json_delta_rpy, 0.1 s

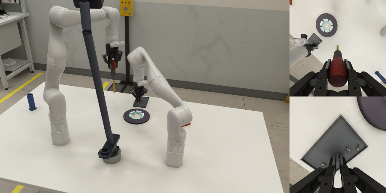R 610 14 28, 0 0 -100, -75 66 0, 8. L 425 130 354, 1 0 -100, -77 64 -1, 34. Camera -1001 -411 991, 85 20 -49, 24 -97 2

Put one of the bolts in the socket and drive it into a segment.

{"right": {"grip": 0.04}, "left": {"grip": 0.28}}
